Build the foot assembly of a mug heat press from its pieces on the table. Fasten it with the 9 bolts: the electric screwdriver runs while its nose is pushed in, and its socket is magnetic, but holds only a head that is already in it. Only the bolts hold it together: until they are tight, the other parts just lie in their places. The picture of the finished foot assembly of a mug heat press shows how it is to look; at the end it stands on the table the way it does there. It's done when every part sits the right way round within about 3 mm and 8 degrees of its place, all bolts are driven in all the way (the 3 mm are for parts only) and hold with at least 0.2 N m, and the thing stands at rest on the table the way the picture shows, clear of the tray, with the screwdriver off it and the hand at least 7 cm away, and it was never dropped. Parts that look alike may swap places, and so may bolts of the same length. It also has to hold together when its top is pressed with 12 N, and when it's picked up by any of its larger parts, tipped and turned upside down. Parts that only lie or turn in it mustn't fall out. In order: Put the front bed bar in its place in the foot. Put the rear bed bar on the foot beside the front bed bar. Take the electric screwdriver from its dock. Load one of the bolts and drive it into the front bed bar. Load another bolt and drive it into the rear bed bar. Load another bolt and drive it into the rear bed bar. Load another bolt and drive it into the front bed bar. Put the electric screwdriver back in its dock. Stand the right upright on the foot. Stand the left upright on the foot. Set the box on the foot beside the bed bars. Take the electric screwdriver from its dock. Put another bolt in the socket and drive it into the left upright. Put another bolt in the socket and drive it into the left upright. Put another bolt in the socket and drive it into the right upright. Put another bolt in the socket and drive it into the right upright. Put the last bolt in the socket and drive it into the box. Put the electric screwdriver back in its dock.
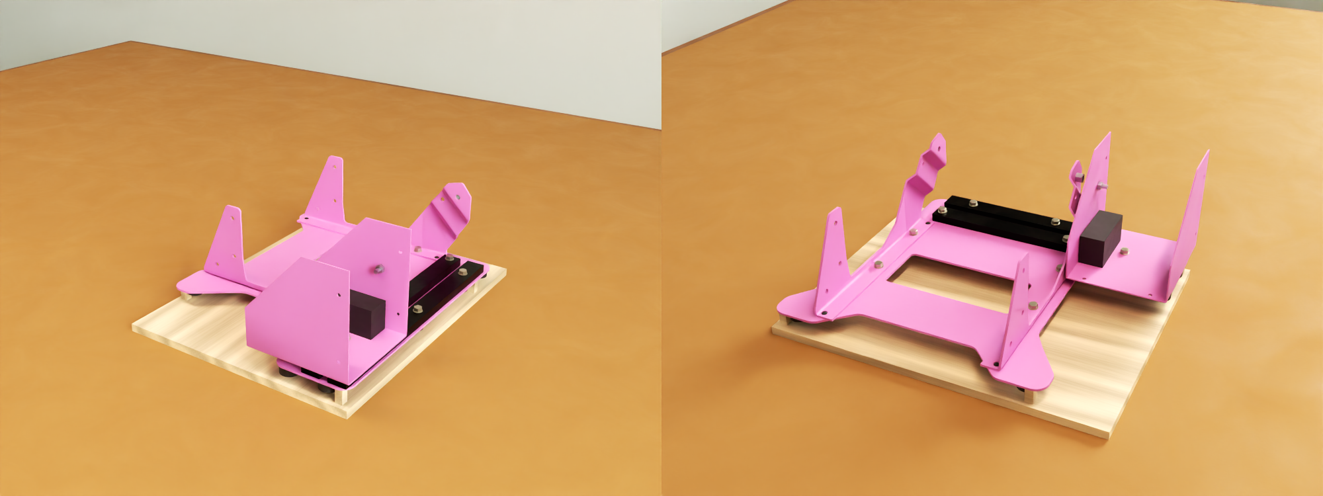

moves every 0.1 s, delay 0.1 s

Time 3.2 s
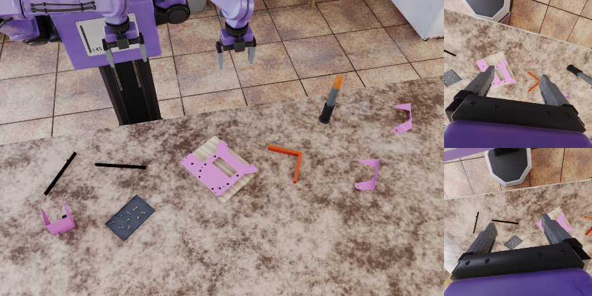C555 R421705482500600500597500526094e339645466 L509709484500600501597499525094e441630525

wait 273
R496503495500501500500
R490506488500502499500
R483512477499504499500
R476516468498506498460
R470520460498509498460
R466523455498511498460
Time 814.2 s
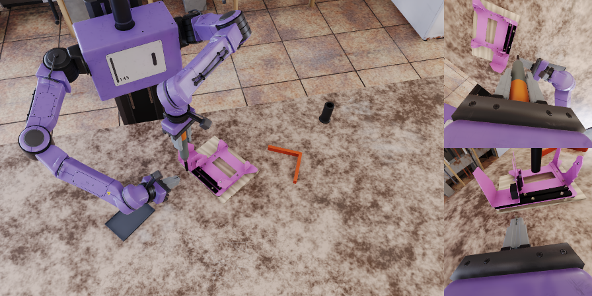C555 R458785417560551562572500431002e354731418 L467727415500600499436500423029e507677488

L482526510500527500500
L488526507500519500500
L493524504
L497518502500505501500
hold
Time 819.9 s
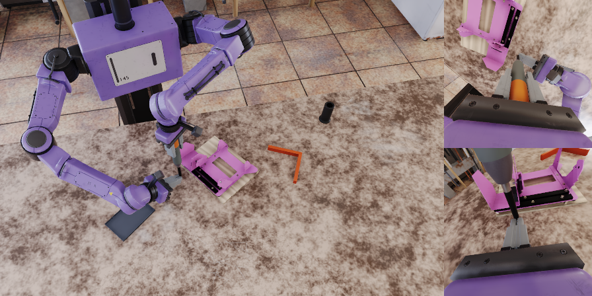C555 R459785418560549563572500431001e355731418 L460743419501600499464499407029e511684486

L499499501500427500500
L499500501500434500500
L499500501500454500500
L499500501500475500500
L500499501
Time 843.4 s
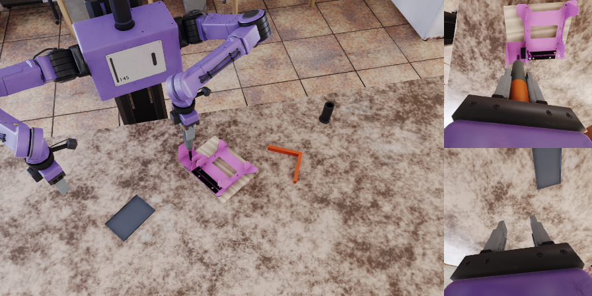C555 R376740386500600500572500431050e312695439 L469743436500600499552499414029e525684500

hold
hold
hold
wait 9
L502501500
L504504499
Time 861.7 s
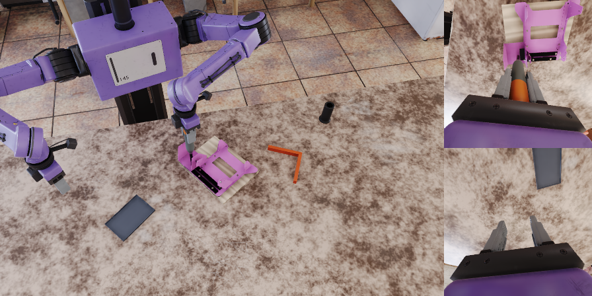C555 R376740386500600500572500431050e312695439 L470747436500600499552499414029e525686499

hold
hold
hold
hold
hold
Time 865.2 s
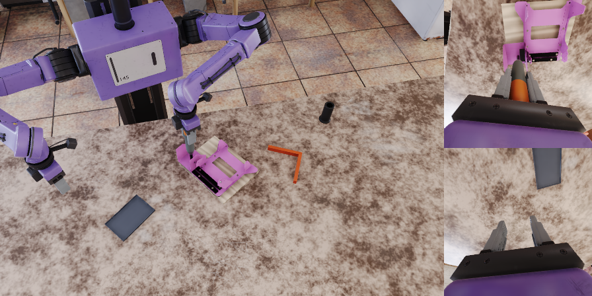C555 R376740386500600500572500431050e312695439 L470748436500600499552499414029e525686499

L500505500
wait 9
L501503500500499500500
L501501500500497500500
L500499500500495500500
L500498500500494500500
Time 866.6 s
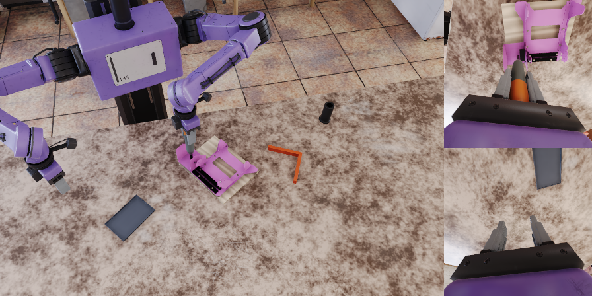C555 R376740386500600500572500431050e312695439 L470748436500600499553499415029e525686499

L500498500500495500500
L500498500
L500498500
L500496499
L500495500
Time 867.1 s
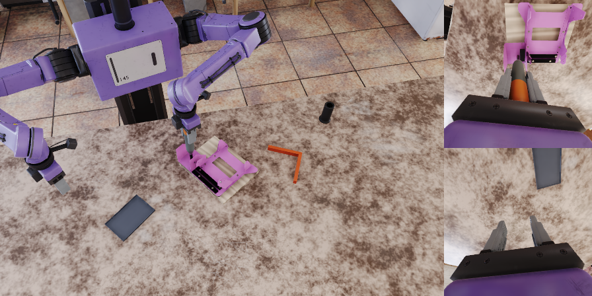C555 R376740386500600500572500431050e312695439 L470747436500600499557499418029e525685499

L500493500
L500493500
hold
hold
hold
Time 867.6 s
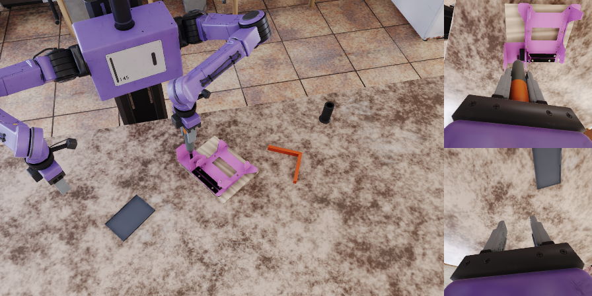C555 R376740386500600500572500431050e312695439 L470746436500600499557499418029e525685500

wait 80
L500492501
L500482502
L499467502
L499455502
L501445502500499499500
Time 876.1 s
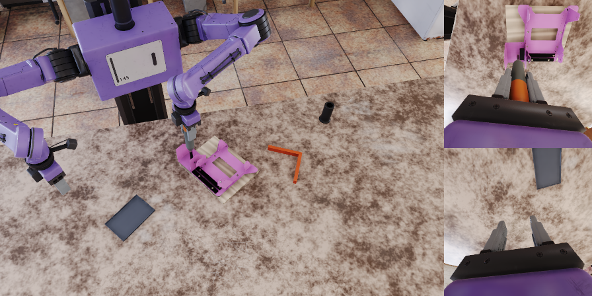C555 R376740386500600500572500431050e312695439 L470742436500600499557499418029e525683500

L505441503500498499500
L519450508499494499500
L536466515498490498500
L552483522497485498500
L561494527496482497500
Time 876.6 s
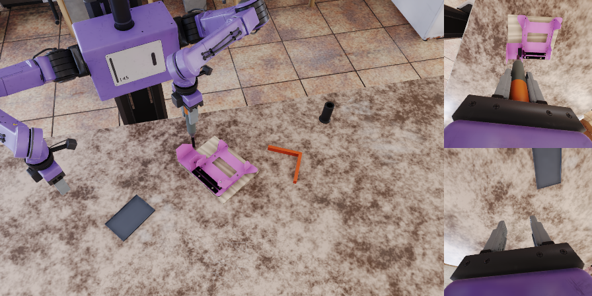C555 R376740386500600500572500431050e312695439 L476721439502600498563497422029e525675510

L564500528496479497500
L564501527496477497500
L563501526497475497500
L563501526497474497500
L564501526497472497500
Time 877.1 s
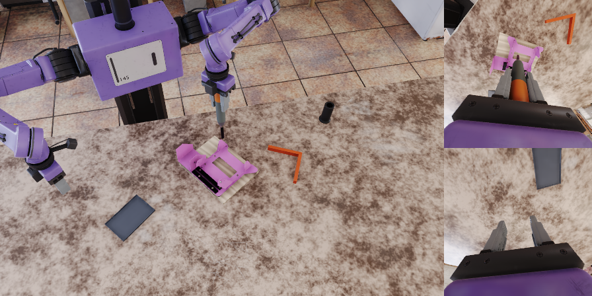C555 R376740386500600500572500431050e312695439 L499721448506600493581491442029e534679526

L564501525497471497500
L564501525497470498500
L564502525497469498500
L564502526498468499500
L564503527498467500500
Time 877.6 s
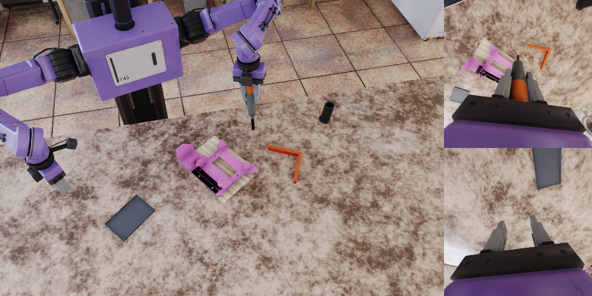C555 R376740386500600500572500431050e312695439 L524721458511599492596487477029e539686541

L563502528498467501500
L562501528498467501500
L562500528499468501500
L562499528499468502500
L562500527499469503500
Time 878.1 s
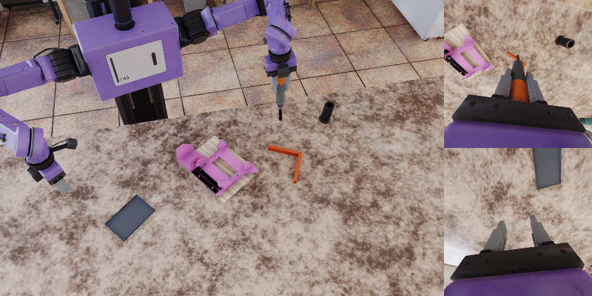C555 R376740386500600500572500431050e312695439 L552722470513599495596489526029e541694553

L563501527499470503500
L563501527500471504500
L563501528500472504500
L562500528501474504500
L561499527501476504500
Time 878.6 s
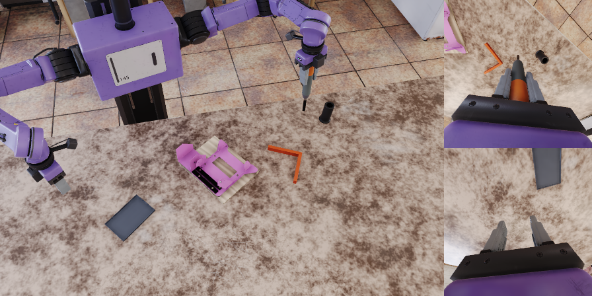C555 R376740386500600500572500431050e312695439 L576722481507600498579495561029e541696554

L558500526501479504500
L555501525500482503500
L548505522500485502500
L540510518500488501500
L528515512500492501500
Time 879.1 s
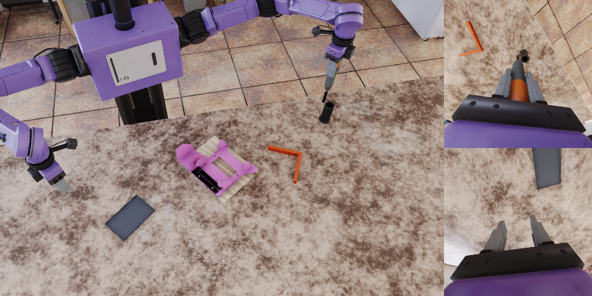C555 R376740386500600500572500431050e312695439 L597723490502600500562499579029e541693549

L517518507
L508515504501498500500
hold
hold
hold
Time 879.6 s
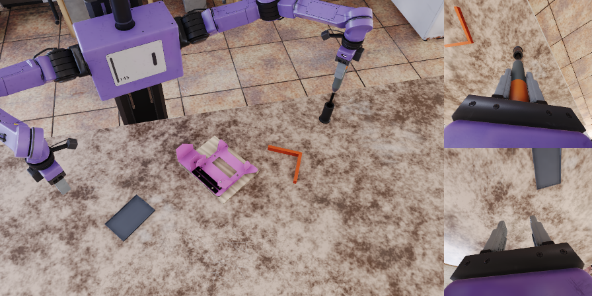C555 R376740386500600500572500431050e312695439 L604729493501600500556499583029e542695546

L499499500
hold
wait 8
L499502500
L499510500
L499519500
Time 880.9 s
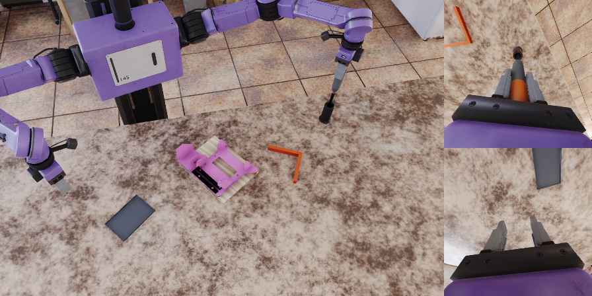C555 R376740386500600500572500431050e312695439 L604730493501600501556499583029e542695546

L500528500
L500533500
L500535501
L499532501
L499527501
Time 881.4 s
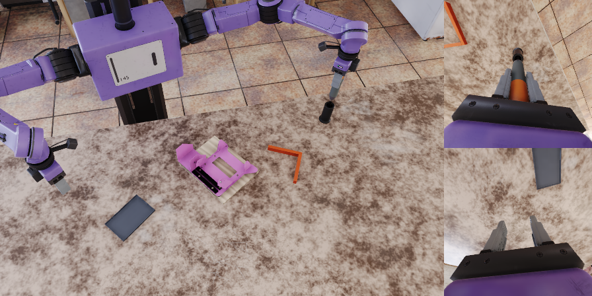C555 R376740386500600500572500431050e312695439 L604743493501600501556499583029e543701549

L498520500
hold
L499504500
hold
hold
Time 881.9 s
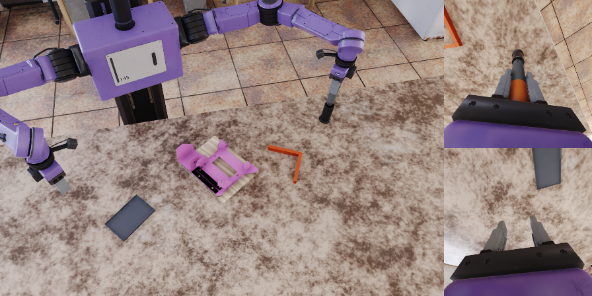C555 R376740386500600500572500431050e312695439 L604749493501600501556499583029e543703550

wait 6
L500499500
L500501500
L500502500
L500502500
L500502500
L500502500
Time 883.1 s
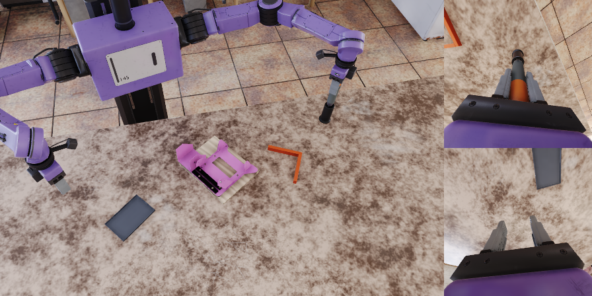C555 R376740386500600500572500431050e312695439 L604750493501600501556499583029e543703550

L500502500
L499502501
L499502501
L499502501
L500502500
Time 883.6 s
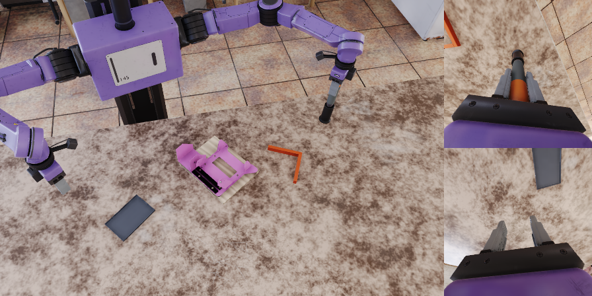C555 R376740386500600500572500431050e312695439 L604751493501600501556499583029e544704551

L500503500
L499503500
L499503500
L499503500
L499503500
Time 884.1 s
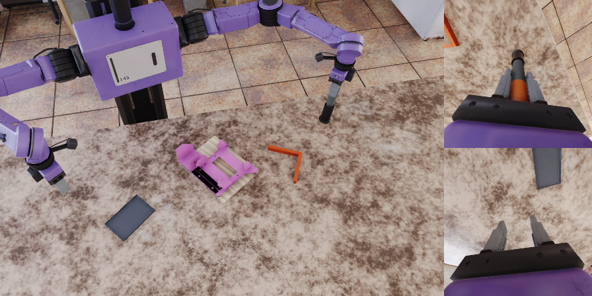C555 R376740386500600500572500431050e312695439 L604752493501600500556499583029e544704551

L499498500500500500500
hold
hold
hold
hold
hold
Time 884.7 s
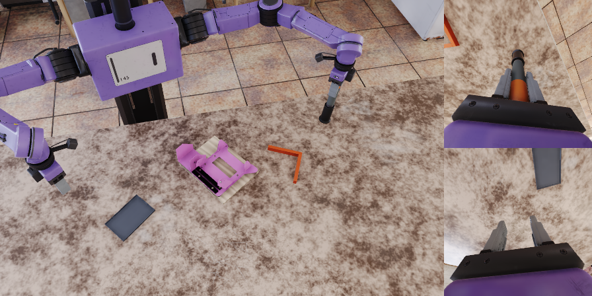C555 R376740386500600500572500431050e312695439 L604753493501600500556499583029e544704551

hold
hold
L499499501500500500520
hold
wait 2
L500497500
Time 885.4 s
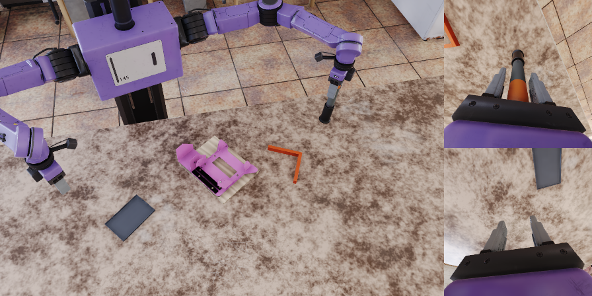C555 R376740386500600500572500431050e312695439 L604752493502600500556499583049e544704551

L499488500
L498475501
L498461502
L499453502
L500451501
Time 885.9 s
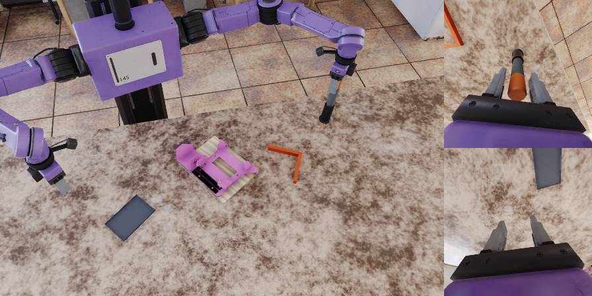C555 R376740386500600500572500431050e312695439 L604742494502600500556499583049e543701551

L500453499
L500459499
L500467499
L500480500
hold
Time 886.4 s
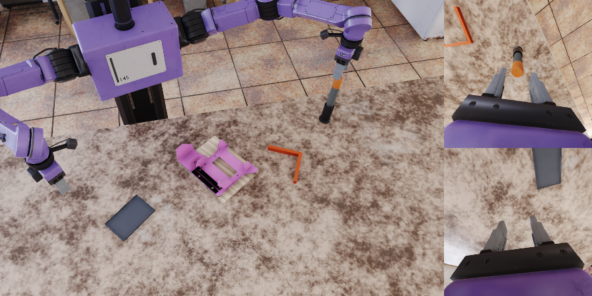C555 R376740386500600500572500431050e312695439 L604727493501600500556499583049e542694546

hold
hold
hold
L500499500
hold
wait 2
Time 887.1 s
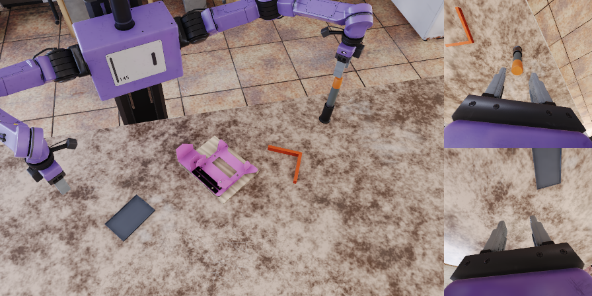C555 R376740386500600500572500431050e312695439 L604726493501600500556499583049e542694546

hold
L500500500
hold
hold
hold
